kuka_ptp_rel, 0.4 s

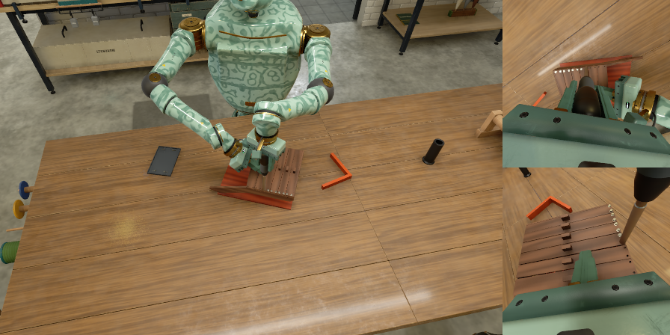R joints 98 19 -105 84 -73 31 -44, 565 77 91, 11 76 -64, 99 -14 0, 0. L joints 100 7 -64 52 124 -139 -114, 639 91 213, 0 0 -100, -47 -88 0, 34. Torso joints 228. Base. Camera 1370 120 1068, -64 -6 -77, -10 99 0

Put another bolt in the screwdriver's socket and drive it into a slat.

R: PTP_REL {A1 0.06, A2 0.03, A3 -0.05, A4 0.12, A5 -0.06, A6 -0.08, A7 0.14}
R: GRIP(4.2)
L: PTP_REL {A1 0.45, A2 0.21, A3 -0.24, A4 0.44, A5 0.98, A6 -0.51, A7 0.76}
L: GRIP(0.0)
